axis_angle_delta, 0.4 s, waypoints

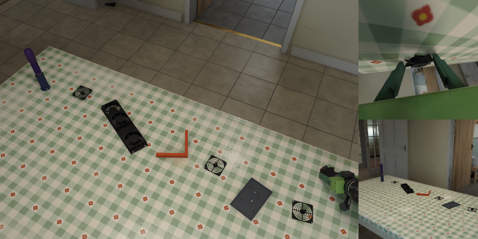R 911 36 14, 12 -69 -71, 99 17 0, 68. Base. Camera 1448 673 1084, 7 -62 -78, -99 -11 0

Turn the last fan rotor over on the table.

position: 0.0 0.1 0.8; rotation: 0.97 0.22 -0.04 5.8; gripper: 5.8
base: 0.0 0.0 0.0
